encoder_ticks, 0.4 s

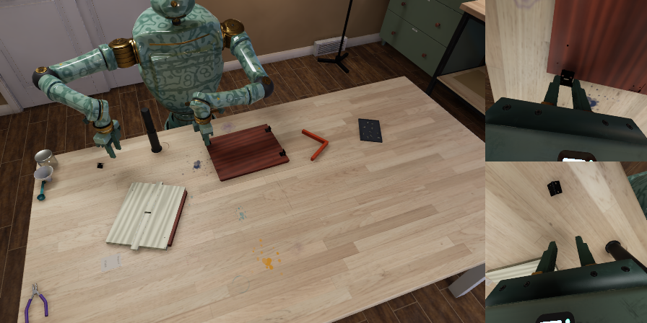R joints 109 75 -98 117 -123 105 130, 449 -364 106, 0 0 -100, -86 50 0, 36. L joints 83 13 -79 100 116 -123 38, 453 3 50, -3 0 -100, 100 2 -3, 23. Torso joints 211. Base. Camera 1463 -157 1030, -64 20 -74, 32 95 -1
3292,2900,928,3382,647,3237,3524,36,2995,2195,1150,3184,3362,644,2478,23,211,0,0,2048

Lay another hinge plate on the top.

3293,2900,928,3382,647,3237,3524,36,2979,2197,1158,3152,3380,651,2447,0,211,0,0,2048
